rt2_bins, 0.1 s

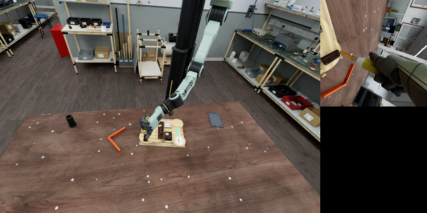R 36 -806 934, -83 -41 -39, 47 -88 -9, 0, tips 80 114 95, 28 41 84, 7 39 70, -16 37 60. Base. Camera 407 -1215 1592, -37 64 -68, 82 57 9

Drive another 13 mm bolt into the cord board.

0 128 128 127 128 128 128 255 128 128 128 128 128 128 128 128 128 128 128 128 128 128 128
